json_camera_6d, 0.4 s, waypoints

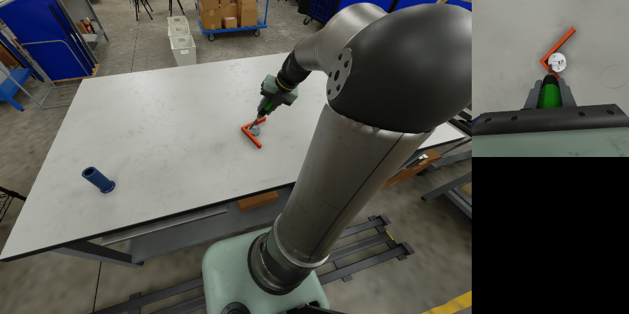R 106 -175 640, -35 40 85, 93 28 25, 27. Base. Camera 550, 0 -60 -80
{"arm": {"position": [0.106, -0.175, 0.640], "rotation": [0.138, -0.873, 0.469, 0.928, 0.279, 0.246], "gripper": 0.027}, "base": [0.000, 0.000, 0.000]}

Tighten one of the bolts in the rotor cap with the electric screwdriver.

{"arm": {"position": [0.098, -0.208, 0.642], "rotation": [0.109, -0.825, 0.555, 0.990, 0.142, 0.016], "gripper": 0.000}, "base": [0.000, 0.000, 0.000]}
